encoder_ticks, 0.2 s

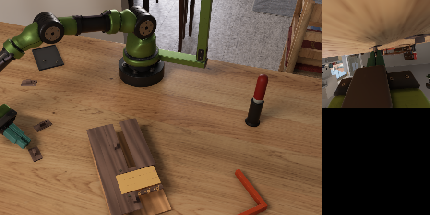R joints 42 72 -1 51 8 120 4, 461 -205 33, 15 85 -50, -98 18 0, 6. Camera 1050 395 856, -70 -21 -68, -29 96 1
2523,2868,2031,2623,2136,3417,2099,6

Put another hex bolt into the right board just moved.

2517,2862,2030,2635,2146,3405,2104,0
